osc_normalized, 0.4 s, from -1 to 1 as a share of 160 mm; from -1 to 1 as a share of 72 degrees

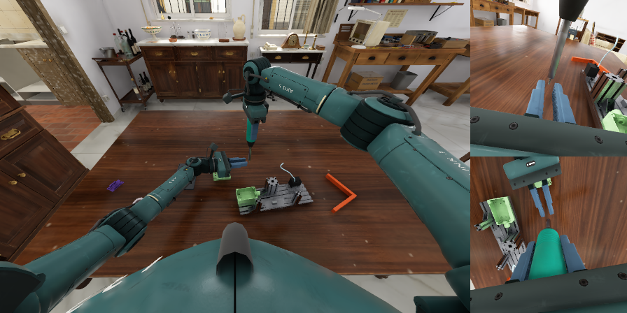R 581 -62 227, -1 -1 -100, 98 22 -1, 37. L 574 -37 76, 27 -95 -16, -96 -27 0, 14. Base. Head 0 45. Camera 111 0 575, 71 0 -71, 0 -100 0

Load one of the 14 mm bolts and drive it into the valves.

[-0.054, -0.125, 0.023, 0.007, 0.001, -0.026, 0.99, 0.012, 0.303, 0.033, -0.020, 0.179, 0.209, 0.71, 0.000, 0.000, 0.000, 0.000, 0.000]
